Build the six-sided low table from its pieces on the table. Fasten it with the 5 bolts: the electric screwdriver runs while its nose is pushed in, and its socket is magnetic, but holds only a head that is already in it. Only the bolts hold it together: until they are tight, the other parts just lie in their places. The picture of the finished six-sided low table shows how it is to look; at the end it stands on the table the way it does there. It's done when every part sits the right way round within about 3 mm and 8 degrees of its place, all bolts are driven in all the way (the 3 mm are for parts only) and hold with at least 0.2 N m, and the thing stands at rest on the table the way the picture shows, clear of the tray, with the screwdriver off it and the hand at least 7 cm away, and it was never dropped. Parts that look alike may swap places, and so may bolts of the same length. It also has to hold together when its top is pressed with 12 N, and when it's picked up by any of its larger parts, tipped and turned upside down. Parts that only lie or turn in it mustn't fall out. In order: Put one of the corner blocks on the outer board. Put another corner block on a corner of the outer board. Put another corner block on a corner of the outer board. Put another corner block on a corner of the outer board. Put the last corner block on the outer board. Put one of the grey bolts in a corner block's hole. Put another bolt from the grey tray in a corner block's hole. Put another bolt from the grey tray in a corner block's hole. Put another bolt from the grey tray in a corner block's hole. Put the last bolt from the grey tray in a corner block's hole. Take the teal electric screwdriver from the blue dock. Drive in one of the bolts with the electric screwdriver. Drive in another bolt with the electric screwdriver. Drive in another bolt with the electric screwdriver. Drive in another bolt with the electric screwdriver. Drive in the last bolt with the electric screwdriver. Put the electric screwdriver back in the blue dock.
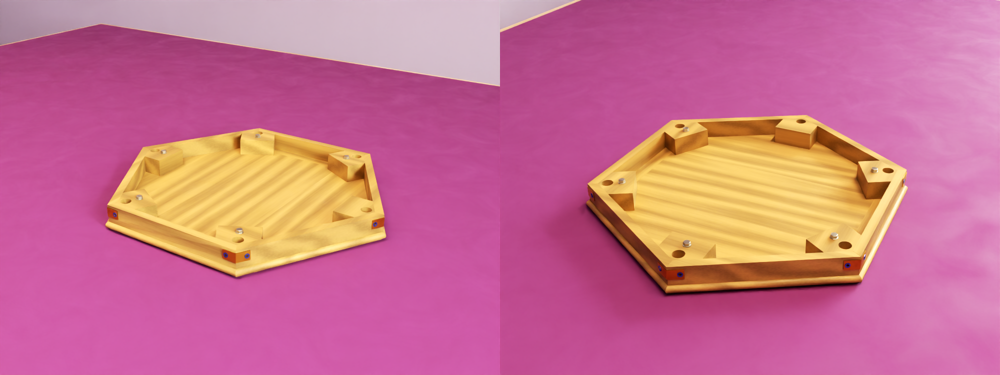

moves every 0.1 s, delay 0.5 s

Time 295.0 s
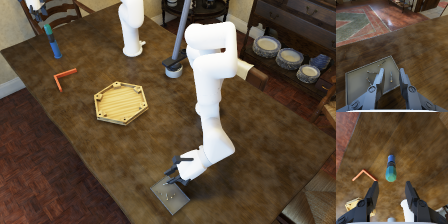C550 R326703591499600500520500598056e432631603 L503758376419554478474500596032e534639450

hold
hold
hold
hold
hold
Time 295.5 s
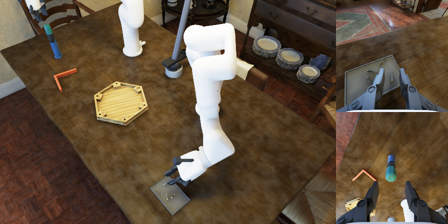C550 R326703591499600500520500598056e432631603 L503759376419554477472500596032e533640449

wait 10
L500501500500500500479
L500502500
L499504500
L499505500500499500500
L500506500
L501505500500499500500
L500505500500499500500
L500506500
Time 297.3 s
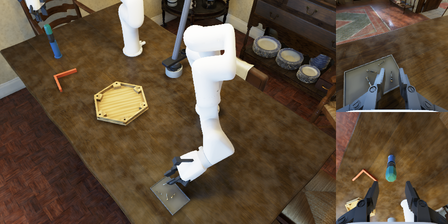C550 R326703591499600500520500598056e432631603 L503760376419554477472500596020e533641448

L500506500
L500505499
L500505499
L501505500
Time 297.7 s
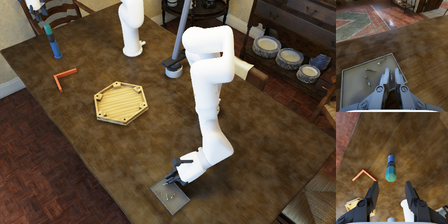C550 R326703591499600500520500598056e432631603 L503762376419554476471500596011e532642447

L500504500
L499504500
L499504500
L500500500
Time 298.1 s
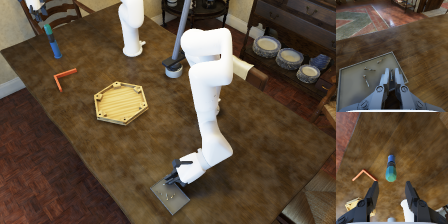C550 R326703591499600500520500598056e432631603 L503765376419554475471500596011e530643445

hold
hold
hold
hold
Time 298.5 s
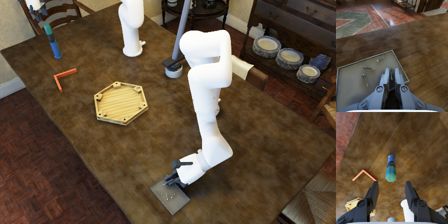C550 R326703591499600500520500598056e432631603 L503766375419553475471500596011e529644444

hold
hold
hold
hold
hold
hold
hold
L500500500500500500495
L500500500500500500495
L500500500500500500495
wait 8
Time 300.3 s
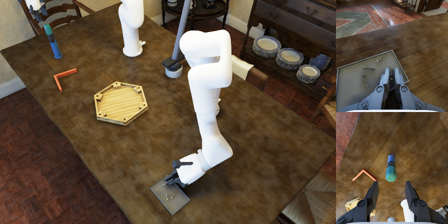C550 R326703591499600500520500598056e432631603 L503766376419554475471500596007e529644444

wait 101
L500498500
L500491500
L498482503500501499500
L492475512501504497500
L484475523503507494500
L475479532504510491500
L470484539505513488500
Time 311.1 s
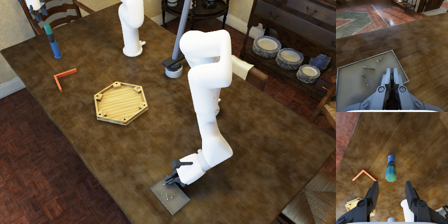C550 R326703591499600500520500598056e432631603 L503765376419554475471500596006e530643445

L468487543504515487500
L468486543502515487500
L468487544501515486500
L468487543500514486500
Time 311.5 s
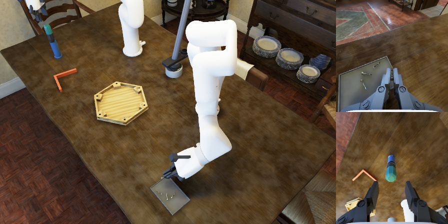C550 R326703591499600500520500598056e432631603 L499755382421559482477499597006e539635458

L467488544500514486500
L468489543498514486500
L469490543497514486500
L469491543496513486500
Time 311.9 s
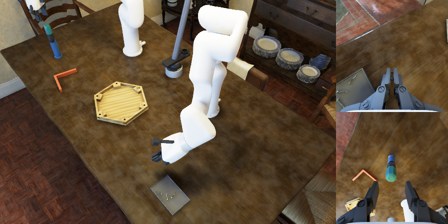C550 R326703591499600500520500598056e432631603 L487750397429571498495497600006e546631467

L470492540495512486500
L469492541494513486500
L469494542493513485500
L470496542493513485500
